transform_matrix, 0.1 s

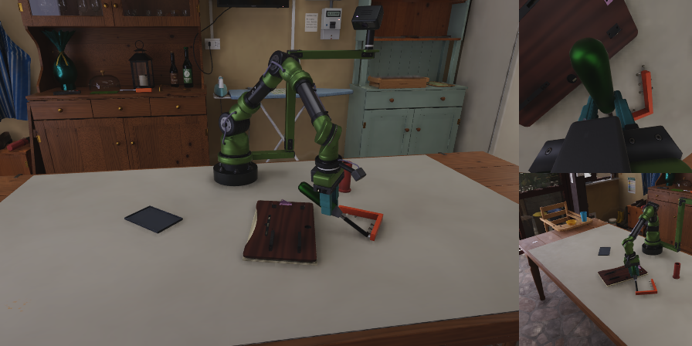R 422 228 68, -13 14 -98, -73 66 19, 32. Camera 1257 -93 507, -92 14 -36, 15 99 0
matrix: -0.671 -0.730 -0.132 0.422 -0.741 0.657 0.138 0.228 -0.014 0.190 -0.982 0.068; gripper: 0.032

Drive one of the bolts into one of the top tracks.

matrix: -0.671 -0.729 -0.135 0.424 -0.742 0.657 0.134 0.231 -0.009 0.190 -0.982 0.068; gripper: 0.022
